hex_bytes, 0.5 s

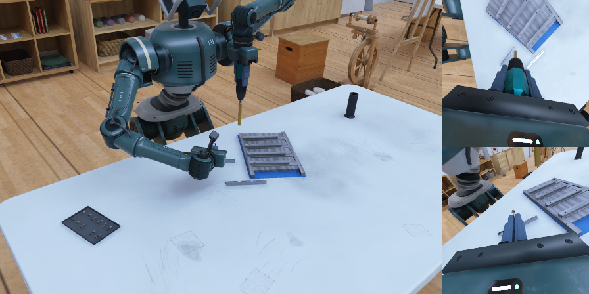R -4 721 1220, 19 26 95, 98 2 -21, 2. L 81 496 1297, 1 100 -1, 53 -1 -85, 33. Base. Camera 1575, 1 50 86, 100 -3 0

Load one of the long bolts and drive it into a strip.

85D95C9AF7FF98E7ABFEE800800800800800800FF3800800800
